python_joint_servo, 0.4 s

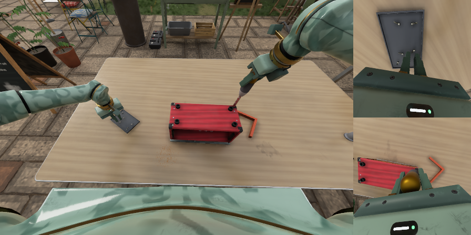R joints 91 62 -73 118 113 -102 68, 486 -264 298, 32 11 -94, 33 -94 0, 34. L joints 81 50 -104 85 -120 74 -125, 493 329 32, 0 0 -100, -61 79 0, 11. Torso joints 328. Base. Head 0 57. Camera 140 0 590, 54 0 -84, 0 -100 0
right.servo_j([1.589, 1.088, -1.282, 2.066, 1.968, -1.784, 1.181])
right.gripper.move(0.034)
left.servo_j([1.405, 0.880, -1.809, 1.484, -2.093, 1.288, -2.174])
left.gripper.move(0.011)
torso.move(0.328)
base.move(0.000, 0.000, 0.000)
head.move(0.000, 0.996)

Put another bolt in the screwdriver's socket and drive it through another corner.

right.servo_j([1.579, 1.086, -1.285, 2.063, 1.955, -1.777, 1.177])
right.gripper.move(0.024)
left.servo_j([1.405, 0.879, -1.809, 1.483, -2.092, 1.289, -2.175])
